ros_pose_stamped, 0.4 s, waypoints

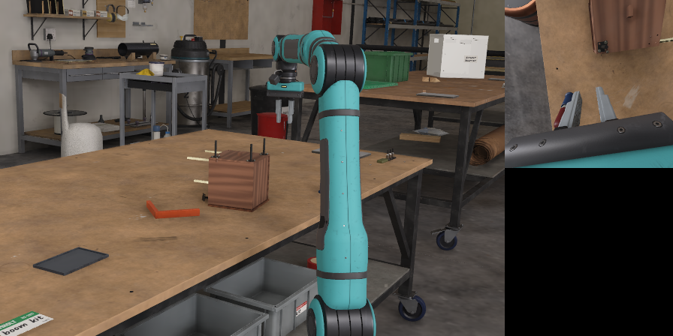R 519 -519 262, 0 -1 -100, 96 29 -1, 26. Base. Camera -501 1337 555, 51 -83 -21, -85 -53 3
pose: {position: {x: 0.5193, y: -0.5190, z: 0.2619}, orientation: {x: 0.597, y: 0.802, z: -0.004, w: 0.000}}
gripper: {position: 0.0260}
base: {forward: 0.0000, left: 0.0000, turn_left: 0.000}

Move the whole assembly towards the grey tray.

pose: {position: {x: 0.5932, y: -0.3757, z: 0.2282}, orientation: {x: 0.640, y: 0.768, z: -0.002, w: 0.004}}
base: {forward: 0.0000, left: 0.0002, turn_left: 0.000}
